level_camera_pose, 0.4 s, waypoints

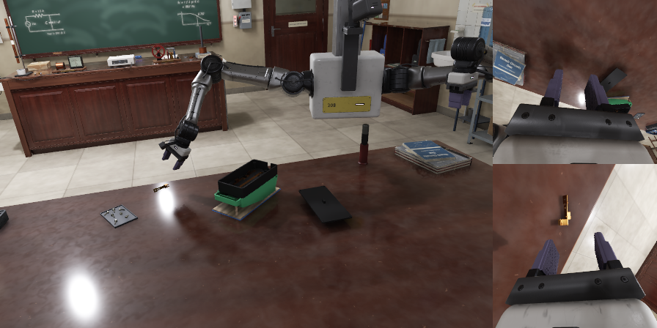R -373 652 1525, -54 84 5, -71 -49 51, 61. L 690 363 1221, 1 100 -1, -81 0 -58, 39. Base. Camera 779, -2 41 91, 100 6 0
R407663631446584505429451551061 L672591555501600499419500442039 B500500500

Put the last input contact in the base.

R390673626478598496430487570058
